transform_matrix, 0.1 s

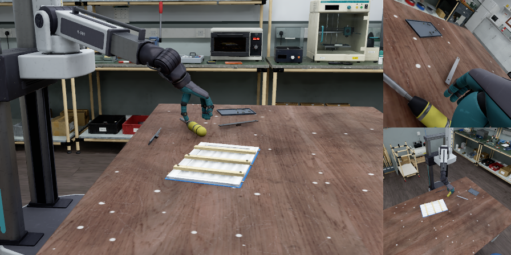R 618 -256 817, -1 0 -100, 86 50 -1, 56, tips 15 12 122, 21 83 123, 4 83 123, -12 84 119, -28 85 106. Base. Camera 725 -1700 1165, -8 96 -26, 100 8 0
matrix: -0.505 0.863 -0.007 0.618 0.863 0.505 0.002 -0.256 0.005 -0.005 -1.000 0.817; gripper: 0.056; thumb: 0.015 0.012 0.122; index: 0.021 0.083 0.123; middle: 0.004 0.083 0.123; ring: -0.012 0.084 0.119; little: -0.028 0.085 0.106
base: 0.000 0.000 0.000

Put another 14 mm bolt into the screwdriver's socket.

matrix: -0.490 0.872 -0.006 0.618 0.872 0.490 0.002 -0.256 0.005 -0.005 -1.000 0.826; thumb: 0.015 0.011 0.122; ring: -0.012 0.083 0.120
